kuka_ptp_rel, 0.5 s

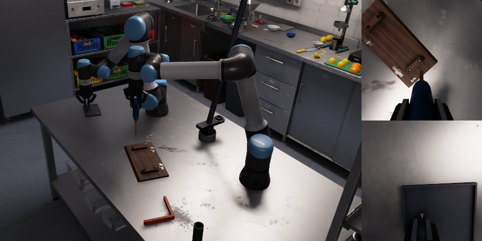R joints -54 11 130 140 90 -123, 420 -680 795, 0 1 -100, -94 35 0, 7. L joints 47 20 78 99 90 77, 394 -138 1032, 1 0 -100, 49 -87 1, 32. Camera 1267 1269 1892, -56 -67 -50, -79 62 5

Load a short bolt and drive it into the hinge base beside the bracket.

R: PTP_REL {A1 0.00, A2 0.61, A3 0.27, A4 0.88, A5 0.00, A6 0.00}
R: GRIP(8.3)
L: GRIP(22.6)
